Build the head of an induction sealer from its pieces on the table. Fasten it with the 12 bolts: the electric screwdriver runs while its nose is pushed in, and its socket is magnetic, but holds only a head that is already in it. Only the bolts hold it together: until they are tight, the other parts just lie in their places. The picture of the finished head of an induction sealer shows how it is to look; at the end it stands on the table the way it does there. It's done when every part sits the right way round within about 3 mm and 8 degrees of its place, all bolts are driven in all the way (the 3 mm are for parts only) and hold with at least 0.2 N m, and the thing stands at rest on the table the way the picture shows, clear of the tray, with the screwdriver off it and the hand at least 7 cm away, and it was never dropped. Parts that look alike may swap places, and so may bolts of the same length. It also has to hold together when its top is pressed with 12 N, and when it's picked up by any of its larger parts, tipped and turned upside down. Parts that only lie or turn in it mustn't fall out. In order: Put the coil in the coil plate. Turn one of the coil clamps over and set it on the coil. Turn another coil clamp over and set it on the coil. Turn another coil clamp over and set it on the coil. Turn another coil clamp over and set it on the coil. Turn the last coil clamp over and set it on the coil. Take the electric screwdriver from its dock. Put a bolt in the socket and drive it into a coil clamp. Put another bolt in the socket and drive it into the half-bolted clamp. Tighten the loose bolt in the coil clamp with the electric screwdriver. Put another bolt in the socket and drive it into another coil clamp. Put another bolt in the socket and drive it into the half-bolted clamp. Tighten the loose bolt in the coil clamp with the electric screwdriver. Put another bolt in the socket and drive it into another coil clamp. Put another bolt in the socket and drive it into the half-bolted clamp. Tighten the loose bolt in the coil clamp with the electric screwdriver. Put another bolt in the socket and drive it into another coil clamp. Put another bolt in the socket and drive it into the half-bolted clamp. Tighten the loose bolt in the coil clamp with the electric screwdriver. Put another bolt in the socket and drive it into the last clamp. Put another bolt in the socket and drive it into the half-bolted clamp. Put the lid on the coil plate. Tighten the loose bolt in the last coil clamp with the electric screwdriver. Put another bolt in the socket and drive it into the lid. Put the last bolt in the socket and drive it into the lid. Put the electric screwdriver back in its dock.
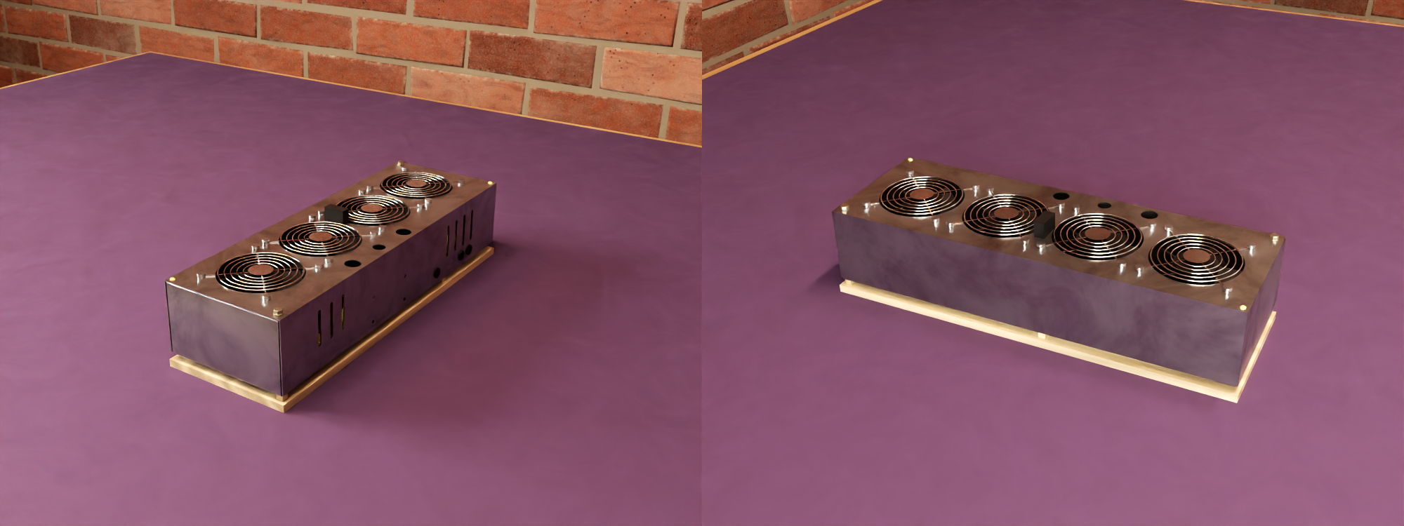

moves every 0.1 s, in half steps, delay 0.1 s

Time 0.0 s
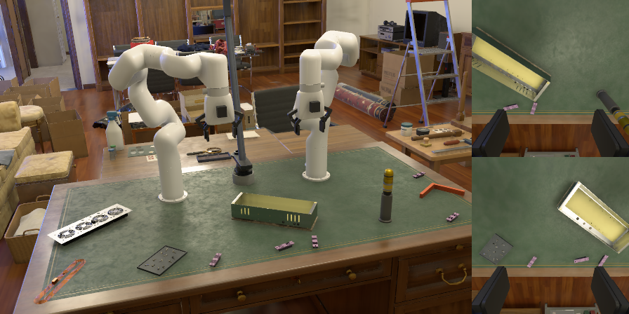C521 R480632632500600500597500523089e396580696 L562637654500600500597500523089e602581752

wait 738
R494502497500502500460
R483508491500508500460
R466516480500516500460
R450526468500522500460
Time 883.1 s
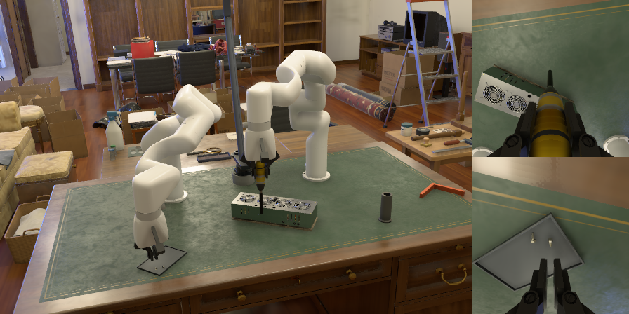C521 R423704564495599511412501453007e465608651 L513655603500600499401500489032e567587695

hold
R500500500500500500500
R500500500
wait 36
R500502500
R500512500
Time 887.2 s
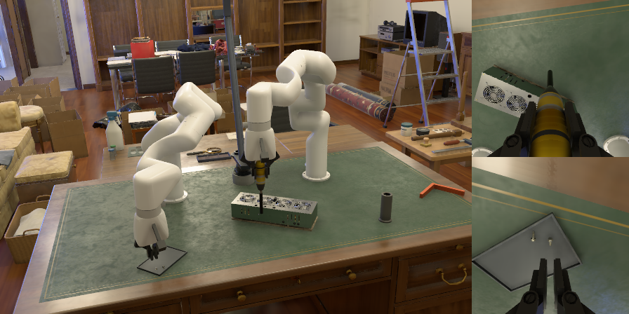C521 R423704564495599509412500452007e465607652 L513655603500600499401500489032e567587695

R497524499500502500500
R500532500
R502530499500504500500
R502524499
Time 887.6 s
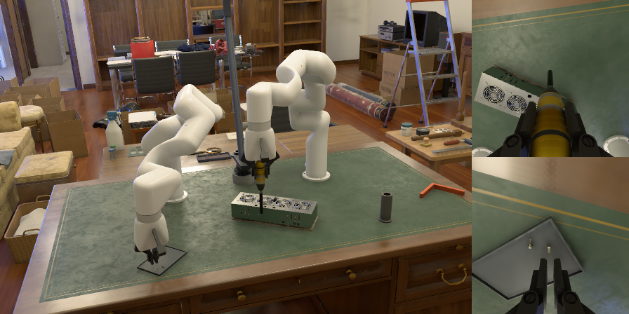C521 R423709564495599509412500453007e465610650 L513655603500600499401500489032e567587695

R500516500
R499506498
R503506501
R501506502
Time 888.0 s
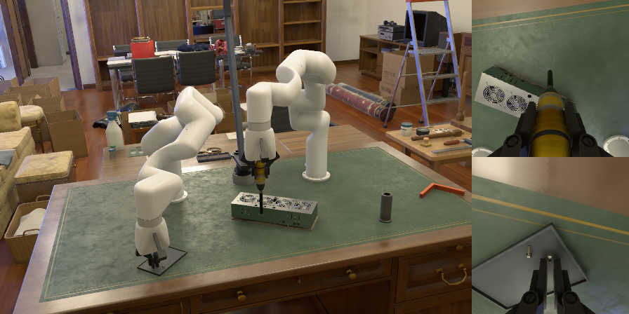C521 R423712564495599509411500454007e466611649 L513655603500600499401500489032e567587695

hold
R501506502
R500504500
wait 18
R500504500500500500503
hold
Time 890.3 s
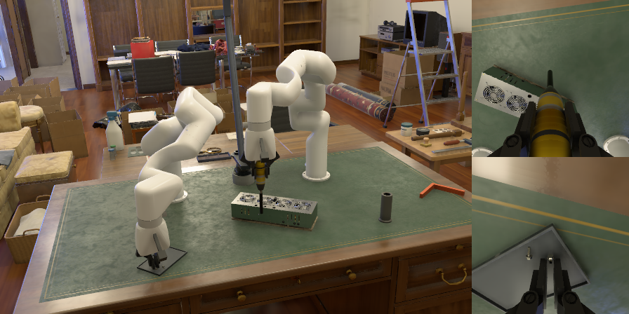C521 R423712564495599509411500454007e466611649 L513655603500600499401500489032e567587695

hold
R501498502
R501490502
R501474502
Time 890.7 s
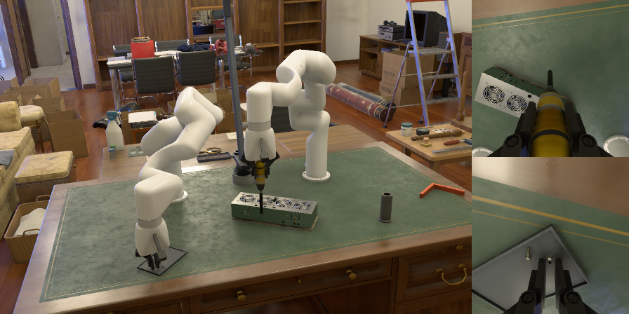C521 R423712564495599509411500454010e466611649 L513655603500600499401500489032e567587695

R501460497
R501460497
R502472499
R502484499
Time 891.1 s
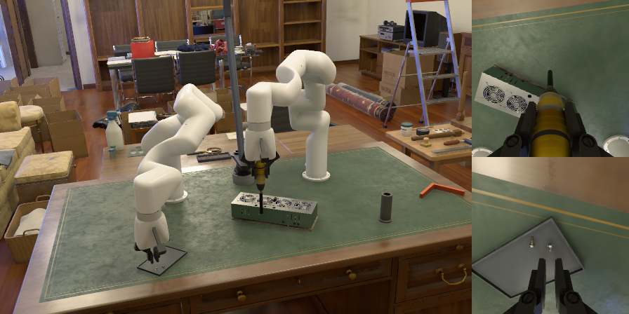C521 R423705564495599509411500454010e465608651 L513655603500600499401500489032e567587695

hold
R500498500
hold
hold
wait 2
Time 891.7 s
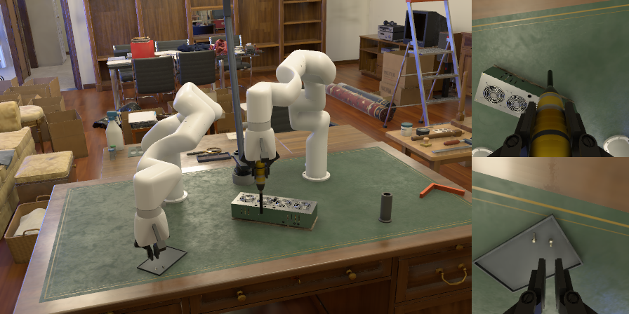C521 R423704564495599509411500454010e465607651 L513655603500600499401500489032e567587695

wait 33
R500500500500500500503
R500508500500504500503
R501520502500512500503
R502532503500516500495
R501534502500514500500
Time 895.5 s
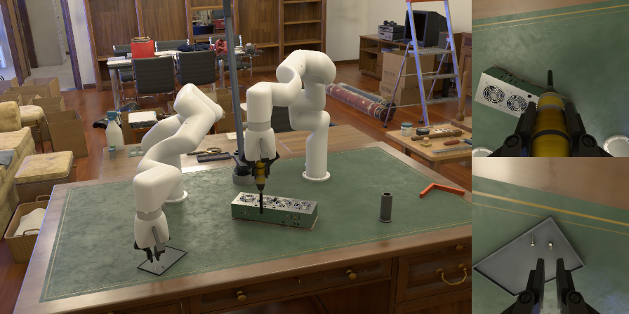C521 R424707564496599509408500460008e466609650 L513655603500600499401500489032e567587695

R498528501500510500500
R497518499
R499510498
R498508501
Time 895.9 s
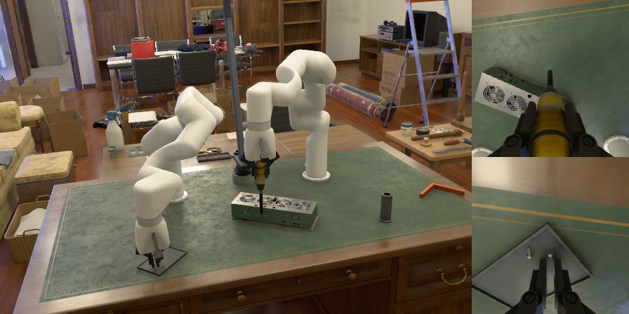C521 R423712564496599510407500464008e466611649 L513655603500600499401500489032e567587695

R501506502
R501504502
R501504502
hold
R500504500
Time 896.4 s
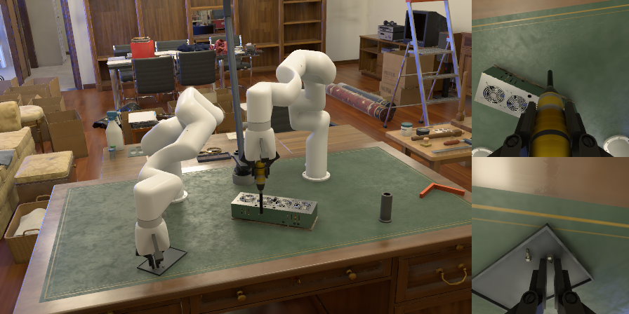C521 R423712564496600509407500464008e466612649 L513655603500600499401500489032e567587695

hold
hold
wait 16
R501504502500500500505
hold
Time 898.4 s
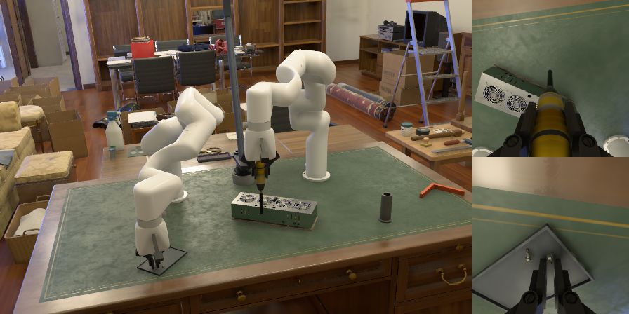C521 R423712564496600509407500464008e466612649 L513655603500600499401500489032e567587695

R500500500
R500492500
R500478500
R501462497
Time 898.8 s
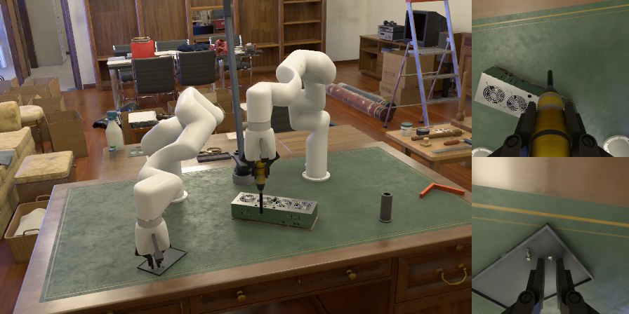C521 R423711565496599509407500464013e466611649 L513655603500600499401500489032e567587695

R501458497
R501468497500500500503
R500478500500500500503
R501492502500500500503
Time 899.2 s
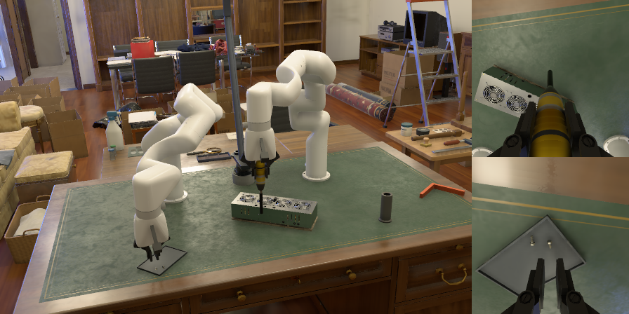C521 R423704564497600509407500464015e465608651 L513655603500600499401500489032e567587695

R500496500500500500496
hold
hold
hold
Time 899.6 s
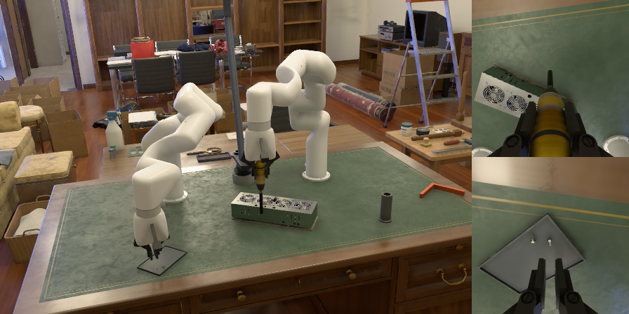C521 R423704564497600509407500464011e465608651 L513655603500600499401500489032e567587695

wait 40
R500504500500498500503
R500516500500490500503
R498528501500484500497
R499536503500484500500
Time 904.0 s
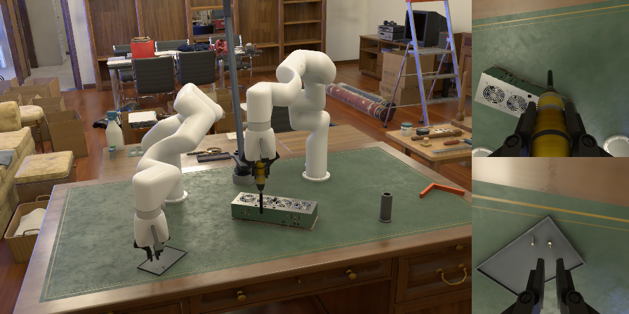C521 R423706564496600509409500458013e465609651 L513655603500600499401500489032e567587695

R501530502500488500500
R501524502
R500514500
R500510500
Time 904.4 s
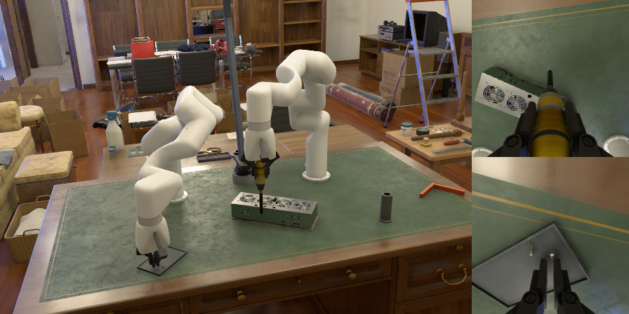C521 R423712565496599509411500454007e466611649 L513655603500600499401500489032e567587695

R500506500
R498504501
R498504501
R500504500
R500506500
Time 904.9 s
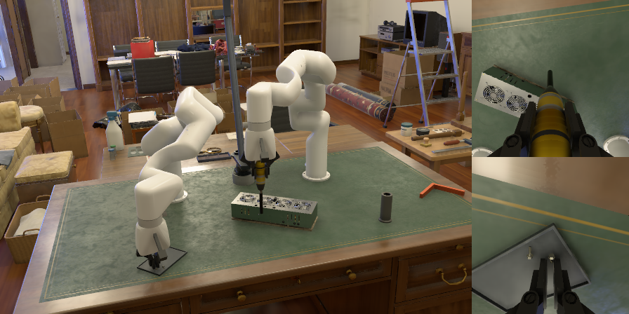C521 R423712564496600509411500454007e466611649 L513655603500600499401500489032e567587695

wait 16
R500504500
hold
hold
hold
R501504497
hold
hold
hold
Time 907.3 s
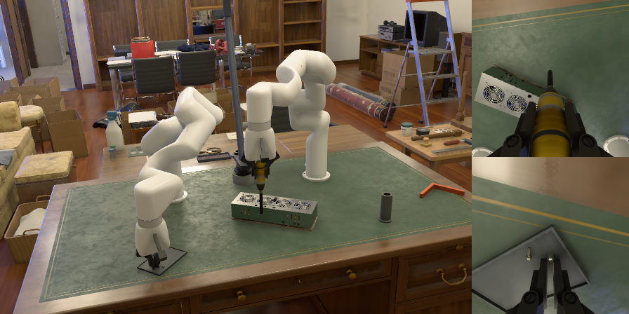C521 R423712564496600509411500454007e466611649 L513655603500600499401500489032e567587695

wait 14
R501506502501500502495
hold
hold
hold
hold
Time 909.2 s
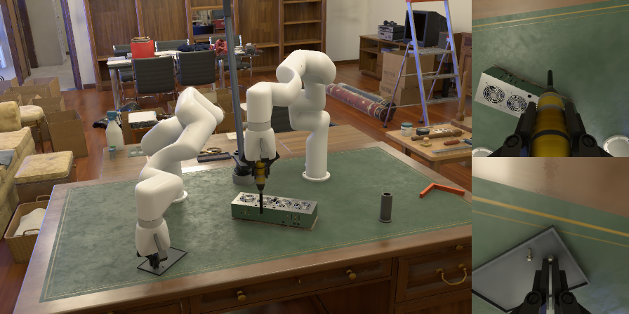C521 R423712564495600509411500454002e466611649 L513655603500600499401500489032e567587695

hold
hold
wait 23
R501496502502500499500
R502482503501498497500
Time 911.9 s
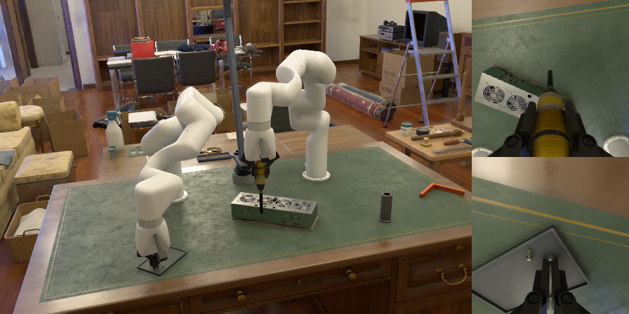C521 R423712564495600509411500454002e466611649 L513655603500600499401500489032e567587695

R517464506504490491500
R540450514508478482500
R568454526510464469500
R588466538511454459500
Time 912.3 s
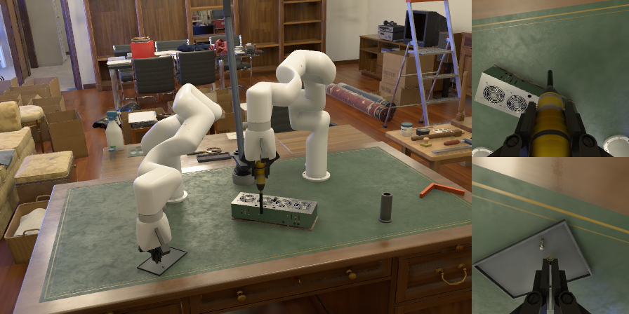C521 R428705566503599512417509445002e463604652 L513655603500600499401500489032e567587695

R600480543512450452500
R607490543509448447500e458470498
R608492540504448442500
R604496542500450443500
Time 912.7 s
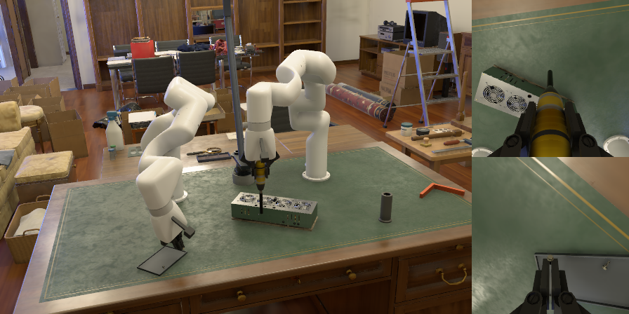C521 R448701575529593524449536422002e455598653 L513655603500600499401500489032e567587695

R604496542496452440500
R603498545492454438500
R601498544490458437500
R603498545487462436500
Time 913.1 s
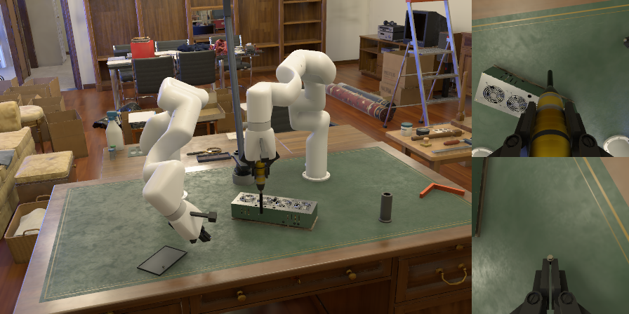C521 R469701584554576535495545411002e452598651 L513655603500600499401500489032e567587695

R605498544484464435500
R604500547481466433500e518526483
R601498544479472434500
R597498542478478437500e532534487
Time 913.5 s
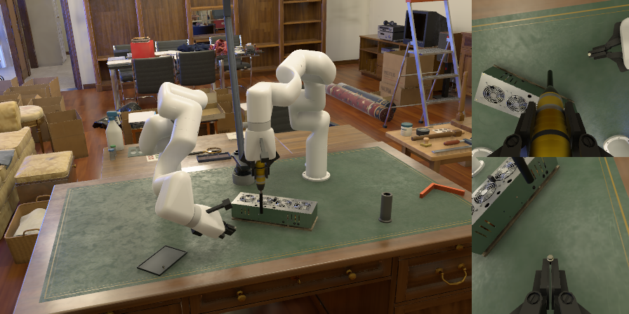C521 R490700593573553544535527410002e454602648 L513655603500600499401500489032e567587695

R585496537481484446500
R577498535485488460500
R551496522492496477500
R537500516
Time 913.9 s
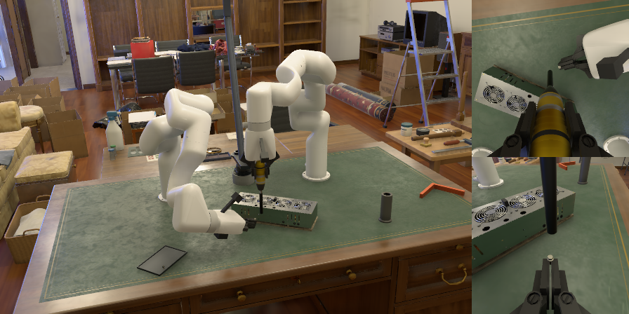C521 R506699600582532547550501413002e458606647 L513655603500600499401500489032e567587695

R519500510
R509500504
hold
hold
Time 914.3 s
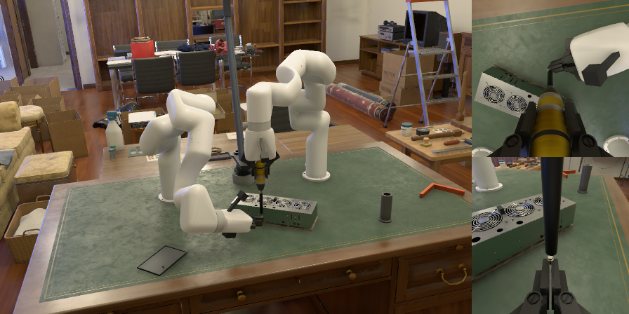C521 R510699602583531547549500413002e459606648 L513655603500600499401500489032e567587695

hold
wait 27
L501504502
L504512503
L504514503
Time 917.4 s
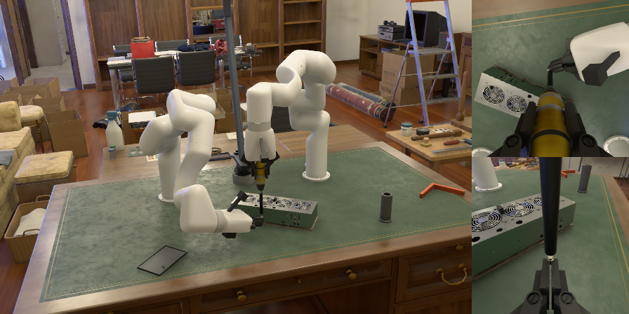C521 R510699602583531547549500413002e459606648 L513656603500600499401500489032e567587696

R500498500 L502510499
L499506498
L500506500
hold
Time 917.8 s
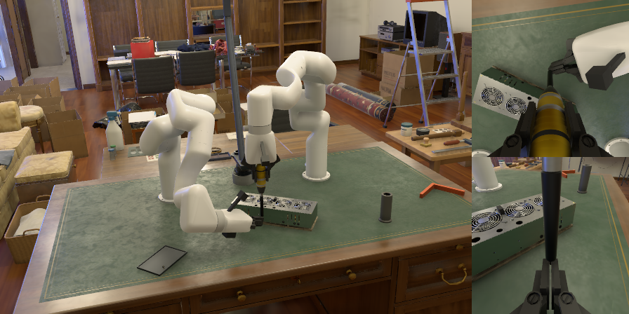C521 R510699602583531547549500413002e459606648 L513658603500600499401500489032e567587696

L501502502
hold
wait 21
L500502500500510500500
L500500500500530500500
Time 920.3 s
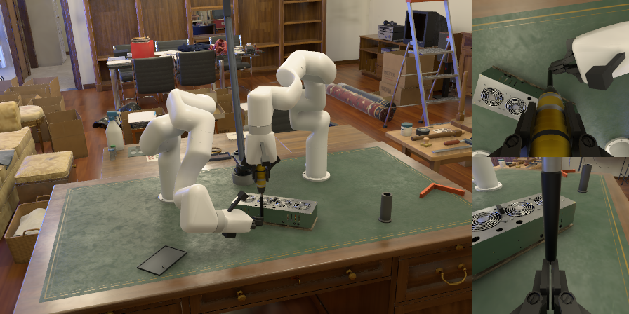C521 R510699602583531547549500413002e459606648 L513658603500600499400499491032e567587696

L500500500500548500500
L501502502500556500500
L501500502500562500500
L498500501500570500500
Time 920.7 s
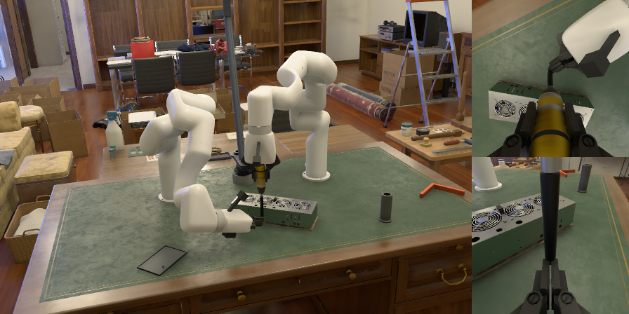C521 R510699602583531547549500413002e459606648 L513658603499600499404499529032e568587696

L498500501502548499500
L500500500500508500500
L501500502500498500500
L500500500500530500500
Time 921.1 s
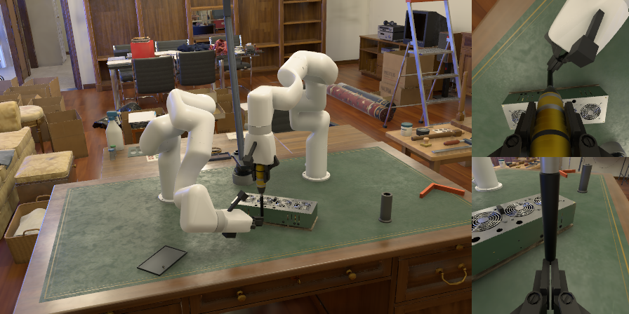C521 R510699602583531547550500413002e459606648 L513658603499600499411500545032e569587695

L500500500502564499500
L500500500502574499500
L500500500500576500500
L500498500500578500500
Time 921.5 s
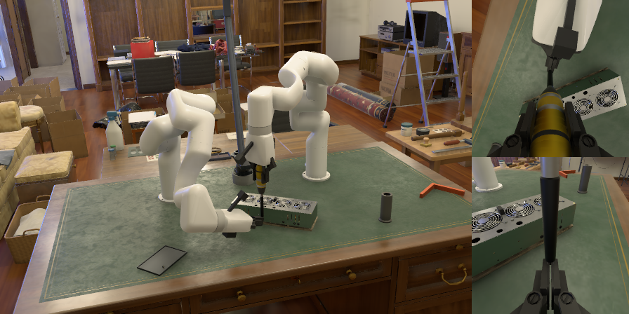C521 R510699602583531547550500413002e459606648 L513658603499600499442500582032e570587694

L500498500500558500500
L500500500500512500500
L500500500500488500500
L499498498
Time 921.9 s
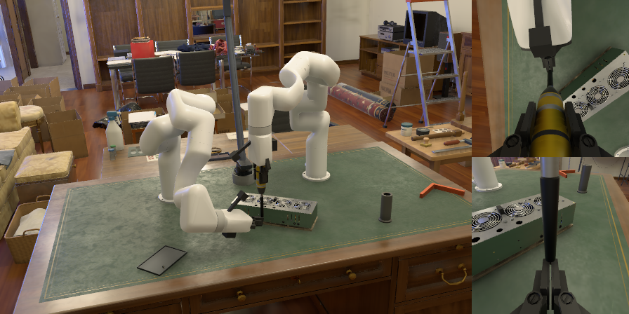C521 R510699602583531547549500413002e459606648 L513658603499600499459500591032e570587694

L499496498
hold
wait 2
L499496498500502500500
hold
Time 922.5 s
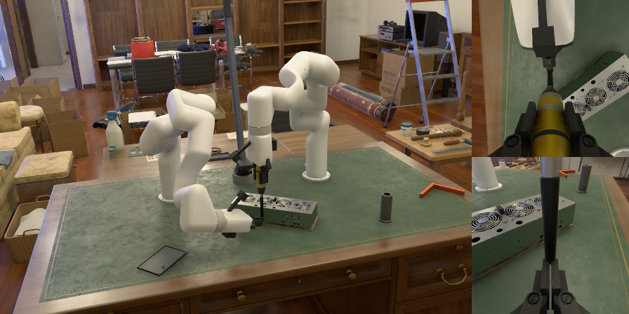C521 R510699602583531547549500413002e459606648 L513658603499600500458500591032e570588694

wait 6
L500496500
hold
hold
hold
hold
L500496500
hold
hold
hold
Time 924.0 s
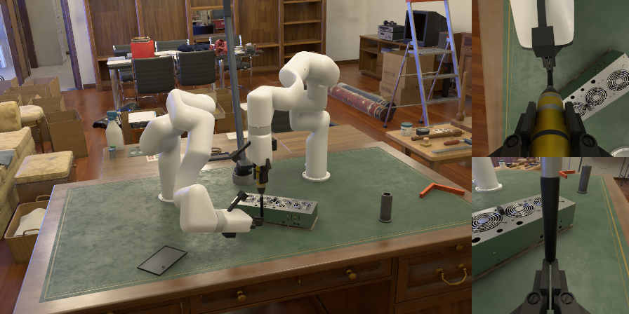C521 R510699602583530547549500413002e459606648 L513658603499600500459500591032e570588694

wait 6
L500498500
hold
R500502500500500500514
R500502500500500500510
hold
hold
hold
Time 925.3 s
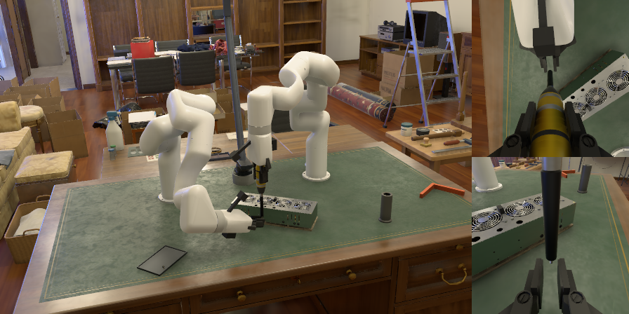C521 R510699602583530547549500413016e459606648 L513658603499600500459500591032e570588694

hold
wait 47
R499500498 L500496500
R487502493 L500486500
R473502485 L504476503
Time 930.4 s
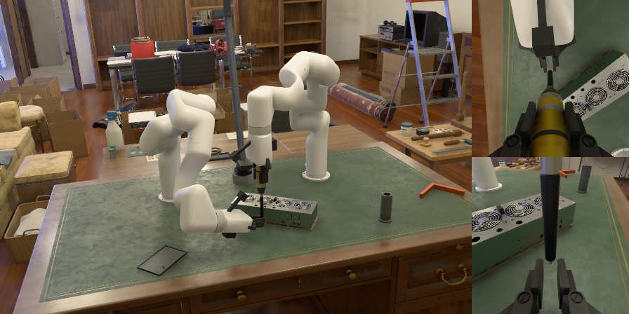C521 R510699601583530547550500413016e459606647 L513658603499600500459500591032e570588694

R459504477 L518476511
R459502477 L538486522
R467500482505502504500 L565494537
R476496490510504510495 L582494548
